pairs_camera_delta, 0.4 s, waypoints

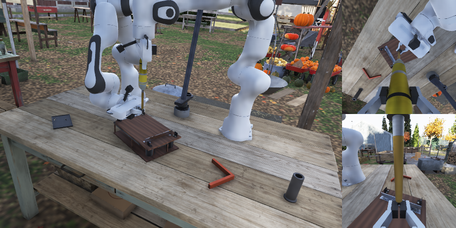R -138 -13 1078, 89 26 -38, -45 36 -82, 3. L -116 -207 984, -6 90 43, -25 -43 87, 34. Camera 648, 8 -90 -43

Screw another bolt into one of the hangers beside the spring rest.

R: position x=-2 y=+1 z=+2 rotation rx=-0.2 ry=+0.0 rz=-0.2 grip=-3 | L: position x=+0 y=+0 z=+0 rotation rx=+0.0 ry=+0.0 rz=+0.1 grip=-34
